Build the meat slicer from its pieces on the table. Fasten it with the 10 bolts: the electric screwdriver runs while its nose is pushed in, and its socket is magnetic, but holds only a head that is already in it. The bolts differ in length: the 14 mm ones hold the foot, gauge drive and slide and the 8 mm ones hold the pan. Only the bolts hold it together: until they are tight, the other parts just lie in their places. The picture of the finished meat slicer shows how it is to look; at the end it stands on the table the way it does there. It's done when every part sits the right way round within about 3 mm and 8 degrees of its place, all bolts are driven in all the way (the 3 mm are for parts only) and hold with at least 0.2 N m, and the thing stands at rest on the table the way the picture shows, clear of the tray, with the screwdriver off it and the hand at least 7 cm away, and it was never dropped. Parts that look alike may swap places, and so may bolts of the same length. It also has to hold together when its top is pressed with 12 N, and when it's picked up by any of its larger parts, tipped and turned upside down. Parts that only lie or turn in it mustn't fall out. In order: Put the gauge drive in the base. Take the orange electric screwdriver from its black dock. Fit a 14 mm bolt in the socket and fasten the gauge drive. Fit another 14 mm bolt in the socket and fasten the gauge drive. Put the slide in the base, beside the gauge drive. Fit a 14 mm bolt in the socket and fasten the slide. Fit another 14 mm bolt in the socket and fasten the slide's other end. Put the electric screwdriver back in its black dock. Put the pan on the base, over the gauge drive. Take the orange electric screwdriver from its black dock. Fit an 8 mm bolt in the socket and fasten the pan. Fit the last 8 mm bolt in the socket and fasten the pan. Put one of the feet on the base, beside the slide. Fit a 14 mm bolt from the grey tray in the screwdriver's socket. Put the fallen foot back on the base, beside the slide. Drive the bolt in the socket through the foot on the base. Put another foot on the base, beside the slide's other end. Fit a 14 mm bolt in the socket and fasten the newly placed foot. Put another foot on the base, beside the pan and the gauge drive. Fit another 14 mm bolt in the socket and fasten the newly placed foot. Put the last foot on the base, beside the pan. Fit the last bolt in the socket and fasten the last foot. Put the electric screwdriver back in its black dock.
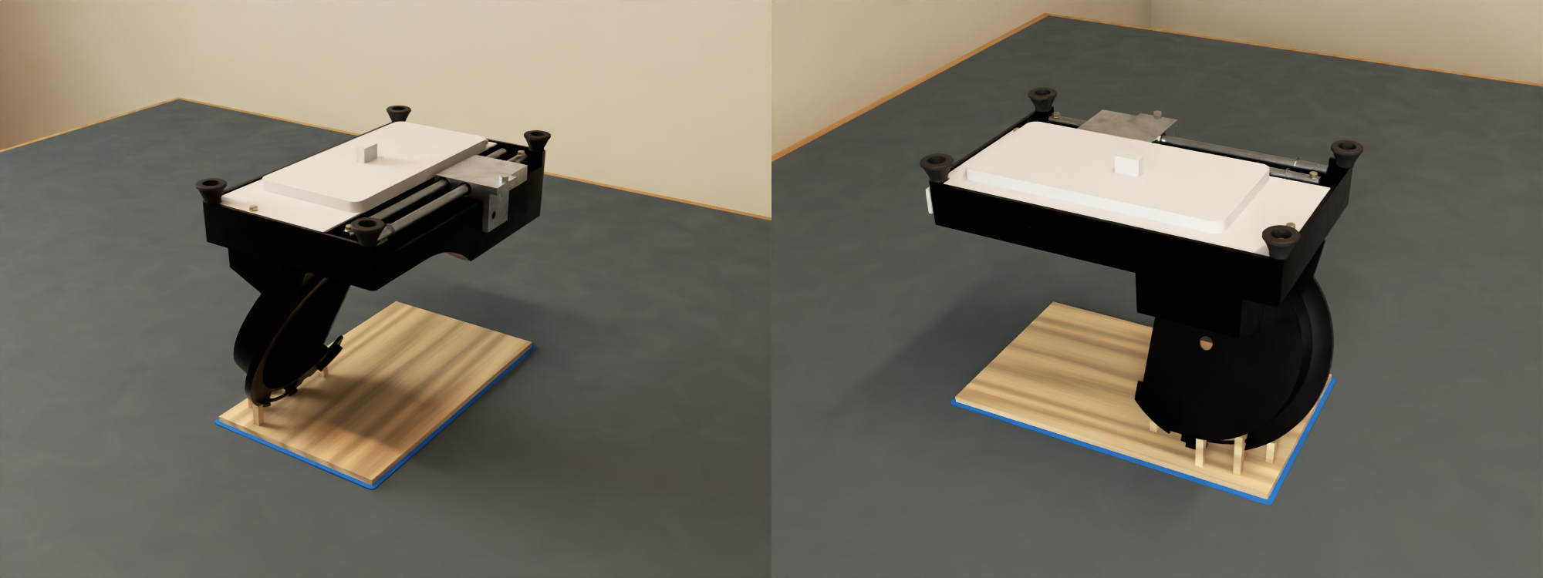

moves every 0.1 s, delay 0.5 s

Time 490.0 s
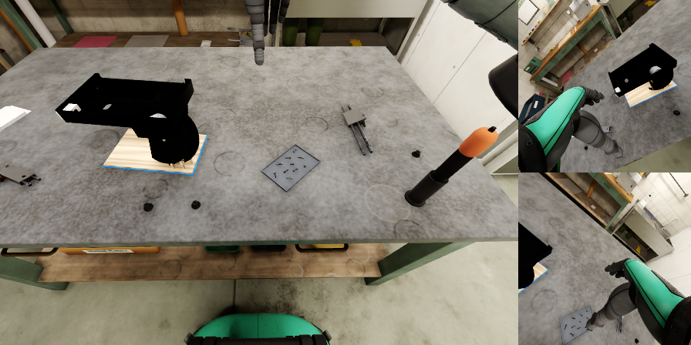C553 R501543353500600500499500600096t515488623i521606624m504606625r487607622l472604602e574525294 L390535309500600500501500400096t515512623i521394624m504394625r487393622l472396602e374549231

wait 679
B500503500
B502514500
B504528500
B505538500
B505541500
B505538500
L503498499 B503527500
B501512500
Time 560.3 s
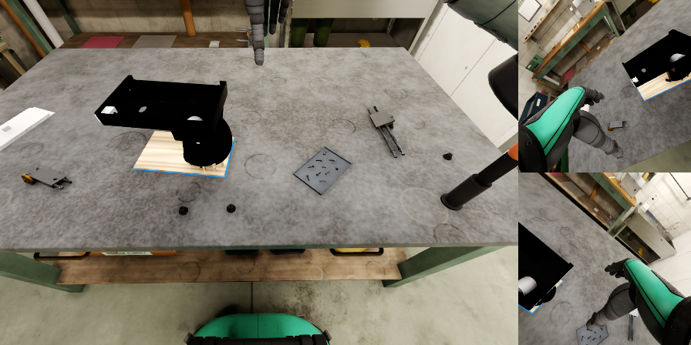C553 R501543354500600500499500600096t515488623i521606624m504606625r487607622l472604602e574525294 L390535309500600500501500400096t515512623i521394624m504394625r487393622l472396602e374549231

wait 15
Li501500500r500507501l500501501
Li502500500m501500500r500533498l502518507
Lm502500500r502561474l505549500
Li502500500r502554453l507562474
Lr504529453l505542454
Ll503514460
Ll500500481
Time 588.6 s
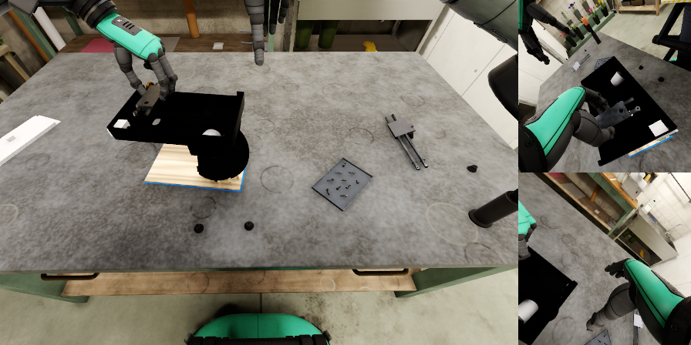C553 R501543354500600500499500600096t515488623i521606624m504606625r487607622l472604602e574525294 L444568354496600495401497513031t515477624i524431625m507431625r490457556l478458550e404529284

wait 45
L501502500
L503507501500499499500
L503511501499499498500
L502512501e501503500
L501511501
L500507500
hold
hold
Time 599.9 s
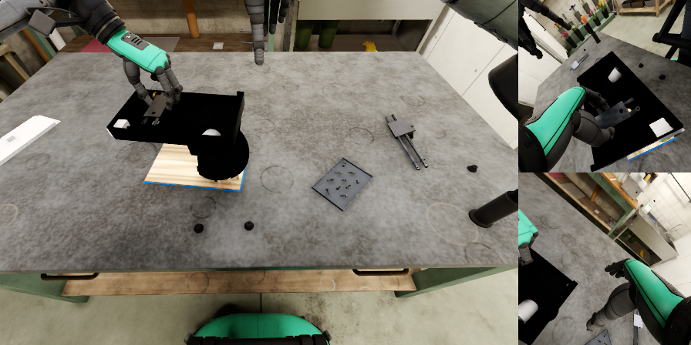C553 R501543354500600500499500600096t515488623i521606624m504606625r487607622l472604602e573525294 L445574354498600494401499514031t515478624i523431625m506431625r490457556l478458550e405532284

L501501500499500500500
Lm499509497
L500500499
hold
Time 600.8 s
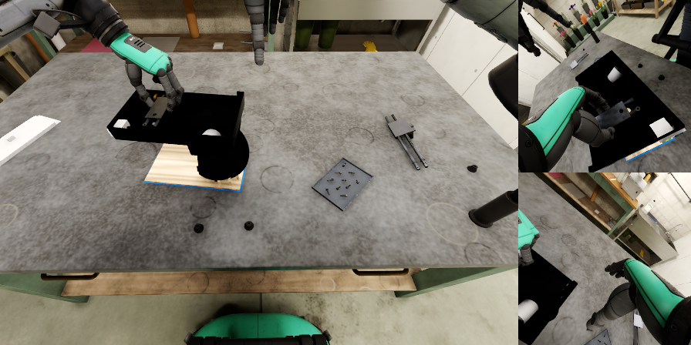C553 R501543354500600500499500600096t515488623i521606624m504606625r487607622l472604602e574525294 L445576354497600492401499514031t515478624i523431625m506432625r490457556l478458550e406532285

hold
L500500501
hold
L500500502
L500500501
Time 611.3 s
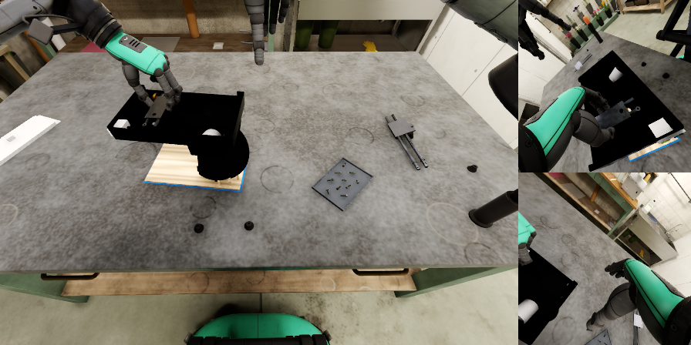C553 R501543354500600500499500600096t515488623i521606624m504606625r487607622l472604602e574525294 L445575354501600497401501512032t515478624i524431625m507431625r490457556l478458550e402533282

hold
hold
hold
hold
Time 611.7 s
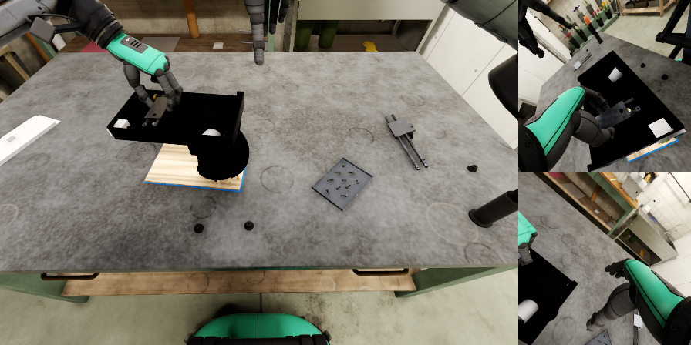C553 R501543354500600500499500600096t515488623i521606624m504606625r487607622l472604602e574525294 L445576354500600494401501512032t515478624i524431625m507431625r490457556l478458550e403533283

hold
hold
hold
hold
hold
hold
hold
hold
hold
hold
Lt501482496i500508498
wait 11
Lt502482496
L500499499502500500500
L500498498504500500500
L500497498504500499500
L499497498504500499500
L500497499
hold
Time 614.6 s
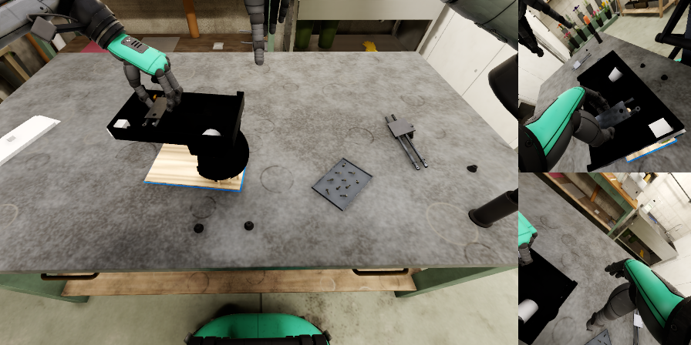C553 R501543354500600500499500600096t515488623i521606624m504606625r487607622l472604602e573525294 L445576355500600494401501512031t515478624i524431625m507431625r490457556l478458550e404533284

hold
hold
hold
hold
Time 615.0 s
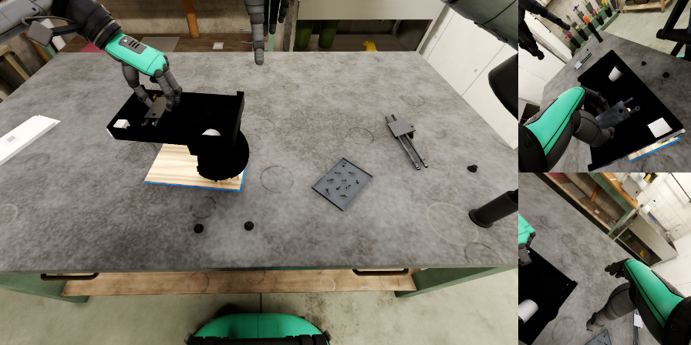C553 R501543353500600500499500600096t515488623i521606624m504606625r487607622l472604602e573525294 L445575354501600499401501512032t515478624i524431625m507431625r490457556l478458550e401534281

hold
hold
hold
hold
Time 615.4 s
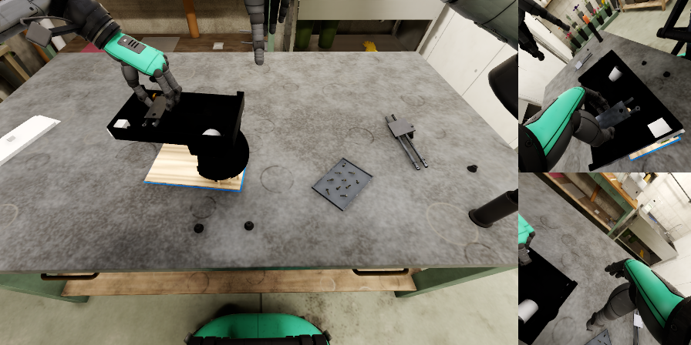C553 R501543354500600500499500600096t515488623i521606624m504606625r487607622l472604602e573525294 L445575354501600500401501512032t515478624i524431625m507431625r490457556l478458550e400533281

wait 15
Lt501482496
hold
L500499499501500501500
hold
L500499499501500501500
hold
L500500500499500500500
L500501500
L500501500498500501500
L500501500498500501500
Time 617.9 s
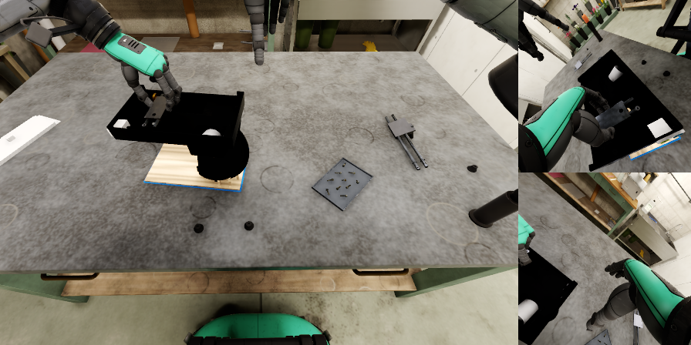C553 R501543354500600500499500600096t515488623i521606624m504606625r487607622l472604602e573525294 L445575354500600501401500512032t515478624i524431625m507431625r490457556l478458550e400533281

L499501500498500500500
L499501500
hold
hold
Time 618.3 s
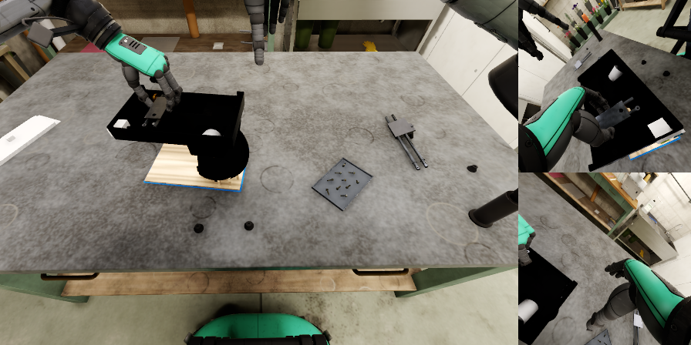C553 R501543354500600500499500600096t515488623i521606624m504606625r487607622l472604602e573525294 L445576354500600500401500511032t515478624i524431625m507431625r490457556l478458550e400534281

Li498509498
hold
Lt502482496i499509498
hold
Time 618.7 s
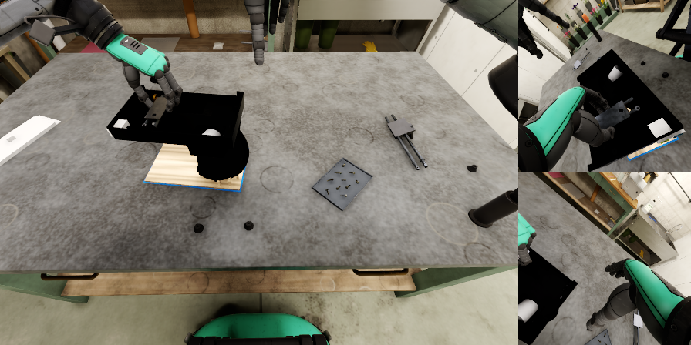C553 R501543354500600500499500600096t515488623i521606624m504606625r487607622l472604602e573525294 L444576354500600497401500511031t515478624i524431625m507431625r490457556l478458550e402534282

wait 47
L500500500
L500499499502500500500e495496496
L500498498505500500500
L500497498505500499500
L500497499504500499500
hold
hold
hold
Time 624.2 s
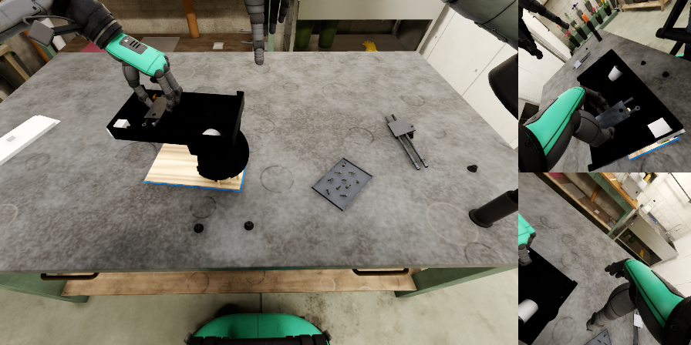C553 R501543353500600500499500600096t515488623i521606624m504606625r487607622l472604602e573525294 L445575354499600499401500511032t515478624i524431625m506431625r490457556l478458550e401533282

hold
hold
Lt501482496
hold
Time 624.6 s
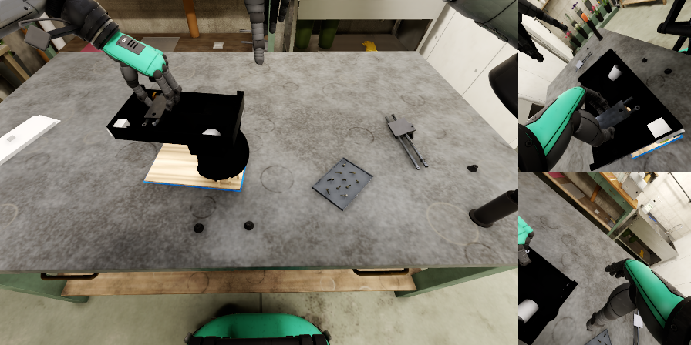C553 R501542353500600500499500600096t515488623i521606624m504606625r487607622l472604602e573525294 L445575354500600504401500511032t515478624i524431625m507431625r490457556l478458550e398532279

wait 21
L501500499501500501500
hold
hold
L500499500i499508498
L500500500499500500500
L500500500498500500500
L500501500498500500500
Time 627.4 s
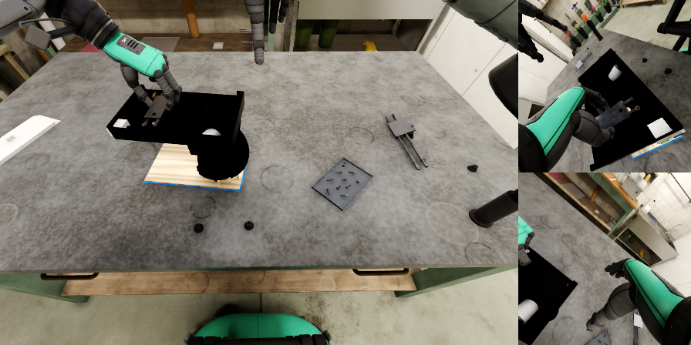C553 R501543353500600500499500600096t515488623i521606624m504606625r487607622l472604602e573525294 L445575354500600505401499511032t515478624i524431625m507431625r490457556l478458550e398532279

L500501500498500500500
L500501500498500501500
hold
hold
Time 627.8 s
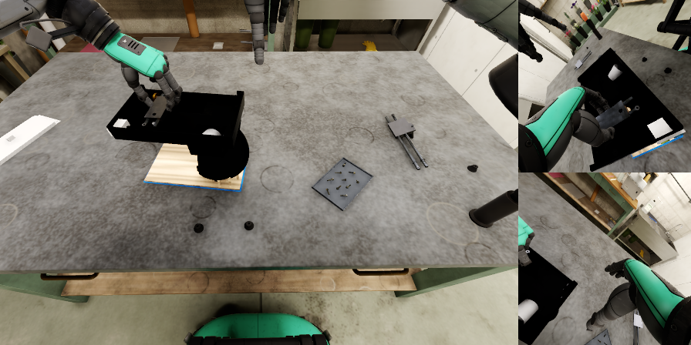C553 R501542353500600500499500600096t515488623i521606624m504606625r487607622l472604602e573525294 L445575354499600504401499511032t515478624i524431625m507431625r490457556l478458550e398532280

hold
hold
hold
hold
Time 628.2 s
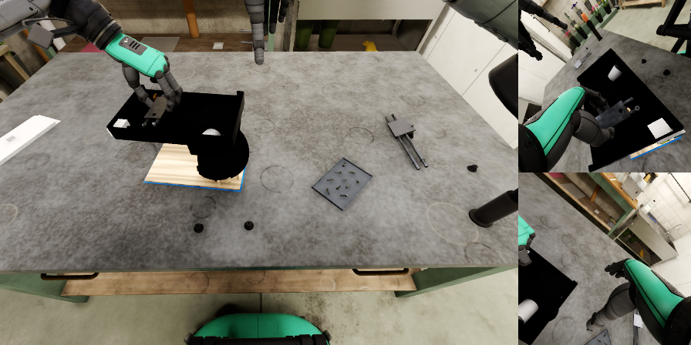C553 R501542353500600500499500600096t515488623i521606624m504606625r487607622l472604602e573525294 L445576354499600501401499512032t515478624i524431625m507431625r490457556l478458550e400533281

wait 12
Lt502481495
hold
hold
hold
hold
hold
hold
hold
hold
L500499499501500500500
L500498499503500500500
L500497499504500499500
L500497499504500499500
L500497499503500500500
L501498499
hold
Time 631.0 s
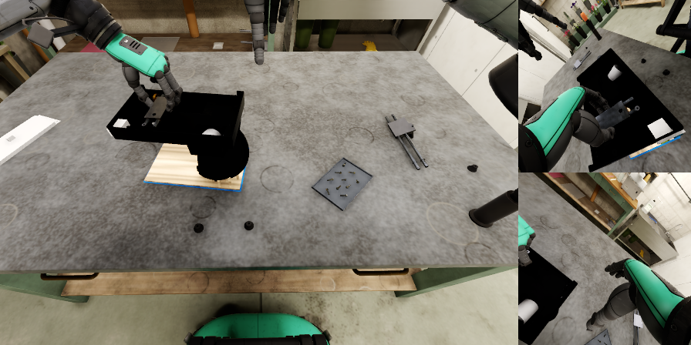C553 R501543353500600500499500600096t515488623i521606624m504606625r487607622l472604602e573525294 L445575354499600503401498512031t515478624i524431625m507431625r490457556l478458550e399532280

hold
hold
hold
hold
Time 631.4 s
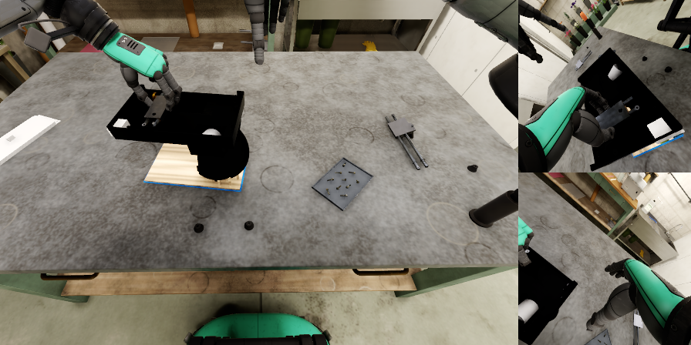C553 R501542353500600500499500600096t515488623i521606624m504606625r487607622l472604602e574525294 L445575354499600507401498511031t515478624i524431625m507431625r490457556l478458550e397533279

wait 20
L500500500500499500500
L500501500499499500500
L500501500498499500500
L500501500498500500500t503482496
L500501500498500500500
L500501500498500500500
hold
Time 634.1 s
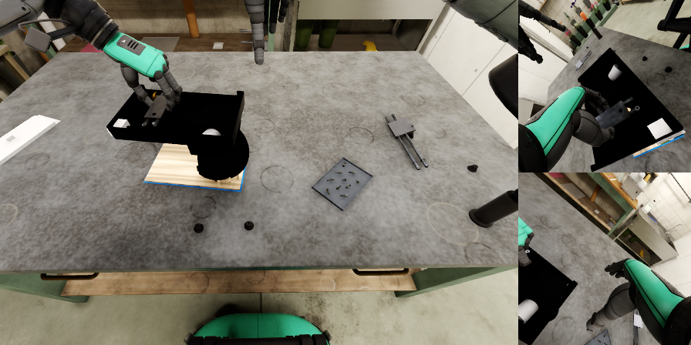C553 R501543353500600500499500600096t515488623i521606624m504606625r487607622l472604602e573525294 L445575354499600506401498511032t515478624i524431625m507431625r490457556l478458550e397533279

hold
L500501499
hold
hold
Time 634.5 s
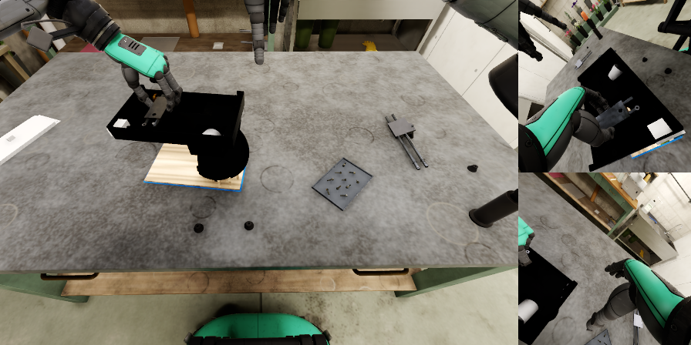C553 R501542353500600500499500600096t515488623i521606624m504606625r487607622l472604602e573525294 L445575354499600503401499511032t515478624i524431625m507431625r490457556l478458550e398533280

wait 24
Lt502481495
hold
hold
hold
hold
hold
hold
hold
hold
hold
hold
hold
hold
hold
hold
hold
hold
hold
hold
hold
hold
hold
hold
hold
L500499500502500500500
L500498500504500500500t503481495
L500497499505500500500
L500497499504500499500
L500497499
hold
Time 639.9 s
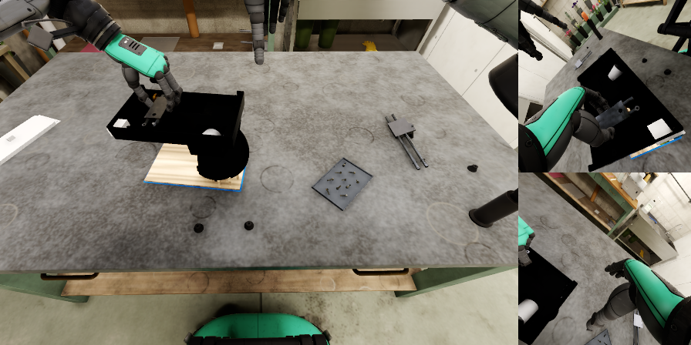C553 R501542353500600500499500600096t515488623i521606624m504606625r487607622l472604602e573525294 L445576354499600502401499511031t515478624i524431625m507431625r490457556l478458550e399533280

hold
hold
hold
hold
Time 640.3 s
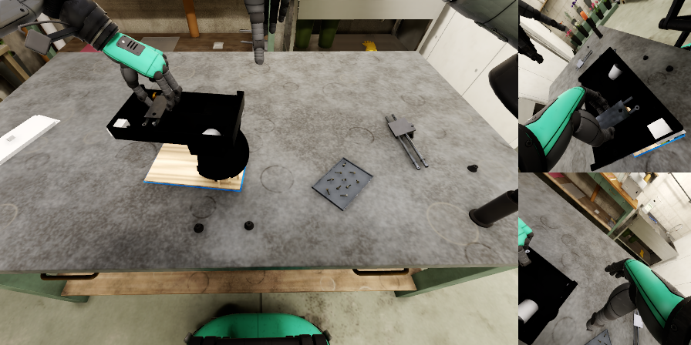C553 R501542353500600500499500600096t515488623i521606624m504606625r487607622l472604602e574525294 L445575354500600508401499511031t515478624i524431625m507431625r490457556l478458550e396533278

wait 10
Lt502482495
hold
hold
hold
hold
Lt501481496
hold
hold
hold
hold
hold
L500500500
L500501500499500500500
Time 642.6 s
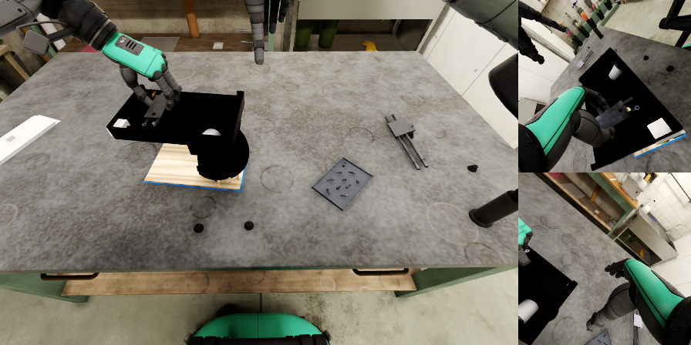C553 R501543353500600500499500600096t515488623i521606624m504606625r487607622l472604602e573525294 L445575354500600508401499511032t515478624i524431625m507431625r490457556l478458550e396533278

L501501500498500501500
L501501500497500501500
L500501500497500500500
L500501500498500500500
Lt502481495
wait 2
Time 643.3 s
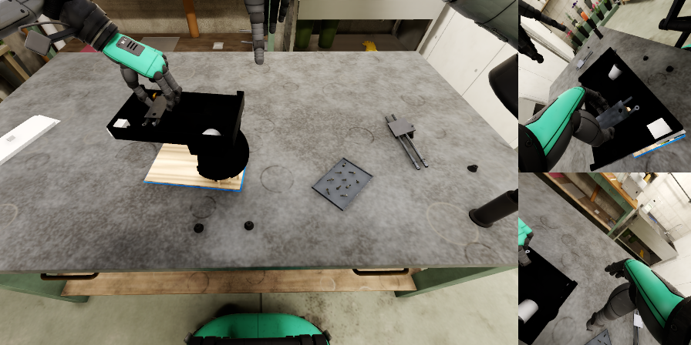C553 R501543353500600500499500600096t515488623i521606624m504606625r487607622l472604602e574525294 L445575354500600506401499511032t515478624i524431625m507431625r490457556l478458550e398533279

hold
hold
hold
hold
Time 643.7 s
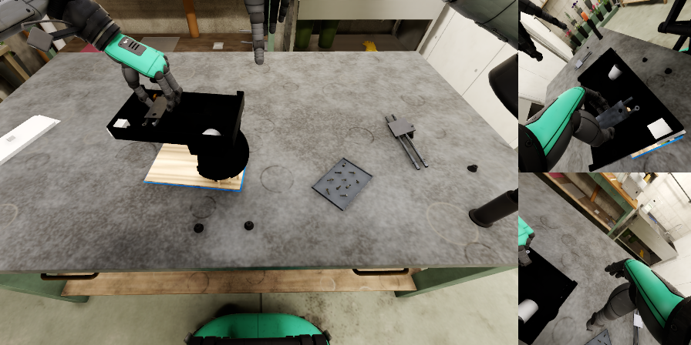C553 R501542353500600500499500600096t515488623i521606624m504606625r487607622l472604602e573525294 L445576354500600504401499511031t515478624i524431625m507431625r490457556l478458550e398533280

hold
hold
hold
hold
Lt503481495
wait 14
L500500499
L500499499502500500500
L500498498504500500500
L500497498505500499500
L500497499504500499500
hold
hold
hold
hold
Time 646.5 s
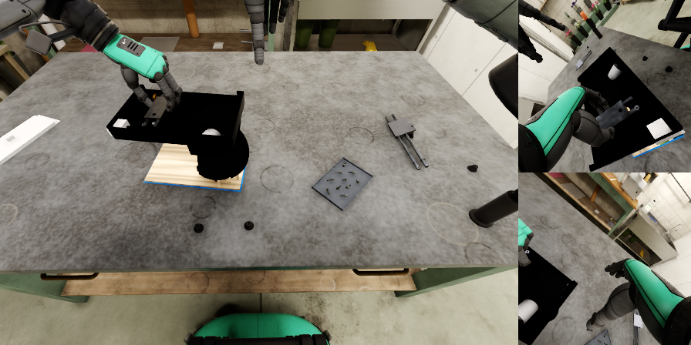C553 R501543353500600500499500600096t515488623i521606624m504606625r487607622l472604602e573525294 L445575354500600507401499511032t515478624i524431625m507431625r490457556l478458550e397533278

hold
hold
hold
hold
L500499499t501482496
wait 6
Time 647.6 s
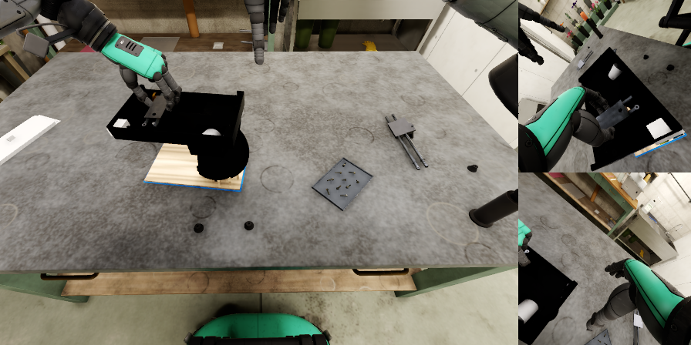C553 R501543353500600500499500600096t515488623i521606624m504606625r487607622l472604602e573525294 L445575354500600510401499511032t515478624i524431625m507431625r490457556l478458550e396533277

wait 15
L500500499501500500500
hold
L500499499501500500500
L500499499
L500500500499500500500
L500501500498500500500
L500501500498500501500
L500501500498500501500
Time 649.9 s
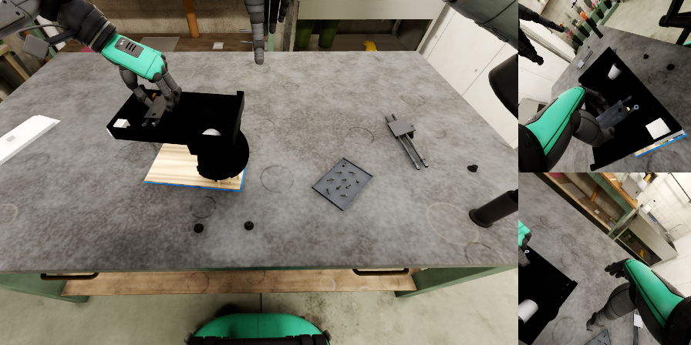C553 R501543353500600500499500600096t515488623i521606624m504606625r487607622l472604602e573525294 L445575354500599511401499511032t515478624i524431625m507431625r490457556l478458550e395534276

L500501500498500500500
L500501500498501500500
hold
hold
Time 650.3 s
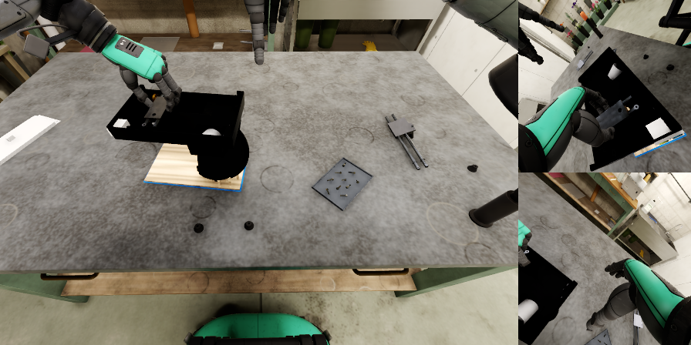C553 R501543353500600500499500600096t515488623i521606624m504606625r487607622l472604602e573525294 L445575354500600510401499511032t515478624i524431625m507431625r490457556l478458550e395534277

L500501499
hold
hold
hold
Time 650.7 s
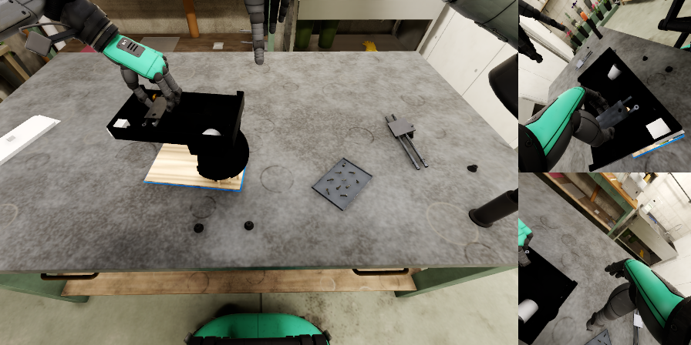C553 R501542353500600500499500600096t515488623i521606624m504606625r487607622l472604602e573525294 L445576354500600507401499511032t515478624i524431625m506431625r490457556l478458550e397534279

hold
hold
hold
hold
hold
hold
hold
hold
hold
Li499507499
hold
hold
Li499508498
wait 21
Lt501481496
hold
hold
Lt501481495
hold
hold
hold
hold
hold
hold
hold
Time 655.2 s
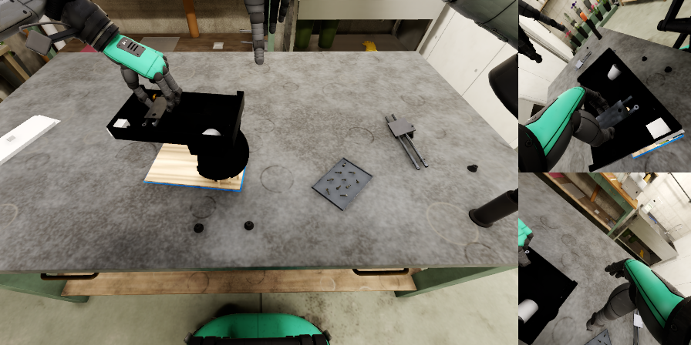C553 R501542353500600500499500600096t515488623i521606624m504606625r487607622l472604602e573525294 L445576354500600506401499512032t515478624i523431625m506431625r490457556l478458550e397534279

hold
L500500499502500500500
L500498499504500500500
L500497499504500500500
L500496499504500499500
L500497500503500499500
Lm499510497
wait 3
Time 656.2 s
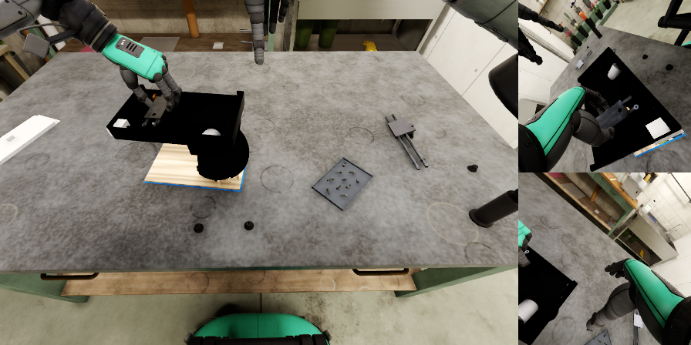C553 R501543353500600500499500600096t515488623i521606624m504606625r487607622l472604602e573525294 L445575354500599510401499512032t515478624i523431625m506431625r490457556l478458550e395534277

Lm500510496
hold
hold
hold
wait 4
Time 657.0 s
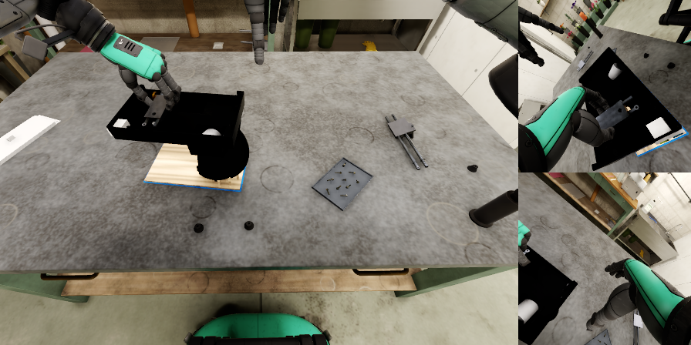C553 R501543353500600500499500600096t515488623i521606624m504606625r487607622l472604602e573525294 L445575354501599513401499512032t514478624i523431625m506431626r490457556l478458550e395534276

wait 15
L500500500499500500500e501497501
L500501500498500499500
L500501500497500500500
L500501500497500500500
L500500500498500500500
L500500500498500500500
hold
hold
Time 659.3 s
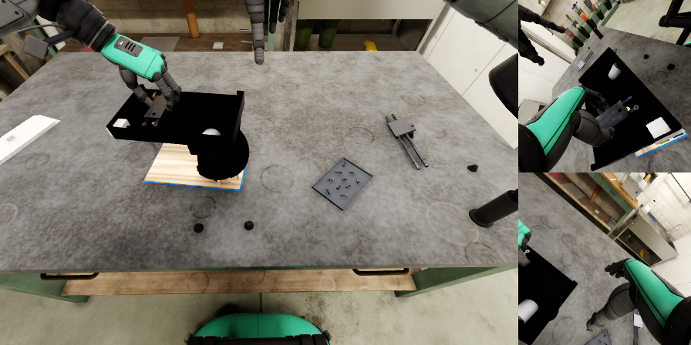C553 R501542353500600500499500600096t515488623i521606624m504606625r487607622l472604602e573525294 L445575354501599511401500511032t514478624i523431625m506431626r490457556l478458550e395533277

hold
hold
hold
Lt502482495
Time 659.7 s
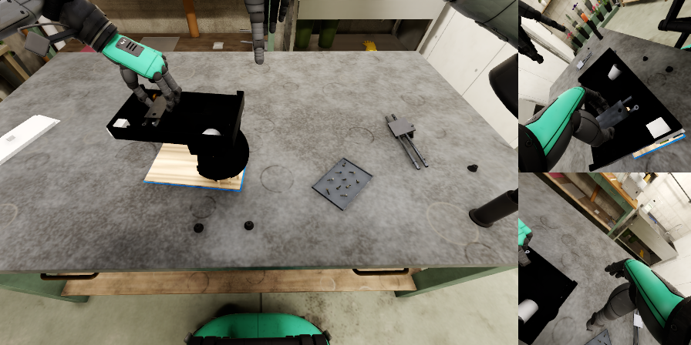C553 R501542353500600500499500600096t515488623i521606624m504606625r487607622l472604602e573525294 L445575354501600507401500511032t514478624i523431625m506431625r490457556l478458550e397533278

hold
hold
Lt502482496
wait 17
L500499499502500500500
L500498499503500500500
L499497499503500500500
L500497499504500499500
L500497499
hold
hold
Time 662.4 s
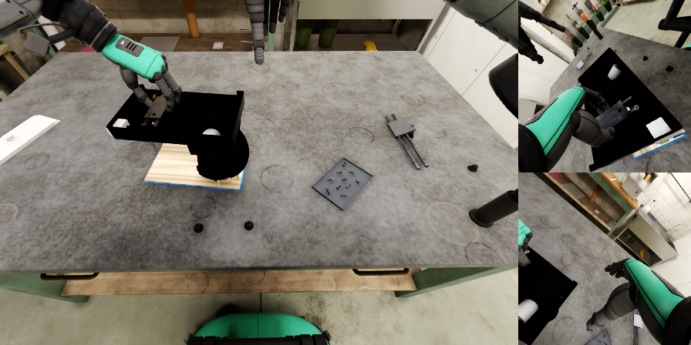C553 R501542353500600500499500600096t515488623i521606624m504606625r487607622l472604602e573525294 L445575354501600509401500511032t515478624i523431625m506431625r490457556l478458550e396533278

hold
hold
hold
hold
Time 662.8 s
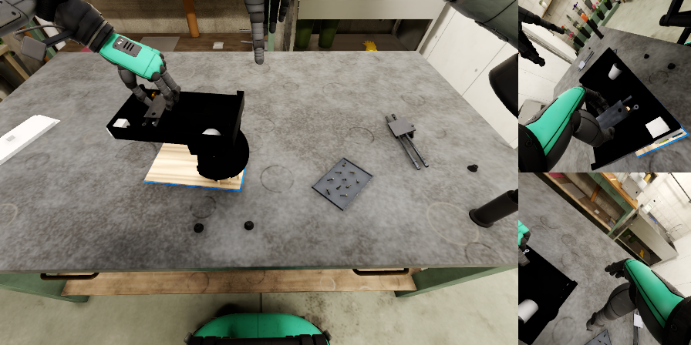C553 R501542353500600500499500600096t515488623i521606624m504606625r487607622l472604602e573525294 L445575354502599512401501511032t515478624i523431625m506431625r490457556l478458550e394533276

hold
hold
hold
hold
hold
hold
hold
hold
hold
Lt501482496
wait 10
L501499499501501501500
L501499499501502501500
hold
hold
L500500500499500500500
L499501500498500500500
L499501500497500500500
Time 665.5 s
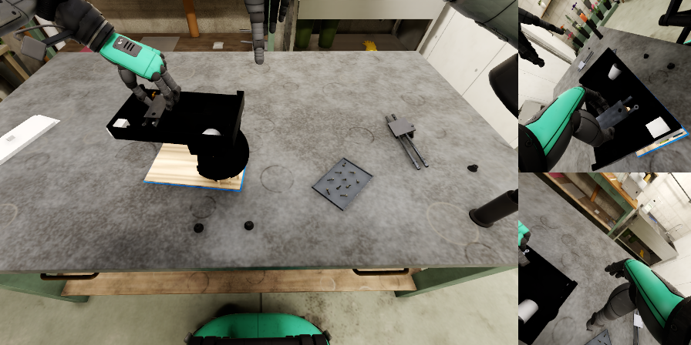C553 R501542353500600500499500600096t515488623i521606624m504606625r487607622l472604602e573525294 L445575354501599513401500513032t515478624i523431625m506431625r490457556l478458550e394533276

L500501500497500501500
L500501500497500501500
L501500500
L500500500499500500500t500482496
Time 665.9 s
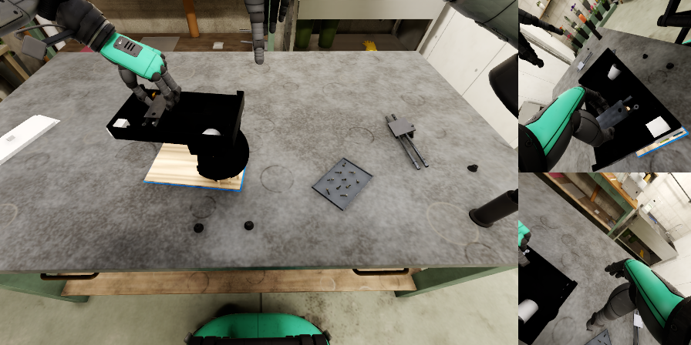C553 R501542353500600500499500600096t515488623i521606624m504606625r487607622l472604602e573525294 L445575354501599512401500513032t515478624i523431625m506431625r490457556l478458550e395533277

Li500507499
hold
hold
hold
